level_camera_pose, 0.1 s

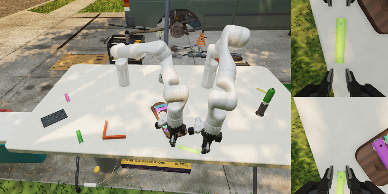R 123 743 556, 4 100 -1, 29 0 96, 29. L 269 742 512, -4 100 1, 29 0 96, 29. Camera 790, -2 62 78, 100 3 0
R531686389504600499529500596029 L567685378496600501529500596029

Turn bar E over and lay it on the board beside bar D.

R531686389504600499531500595008 L567686378496600501530500595009
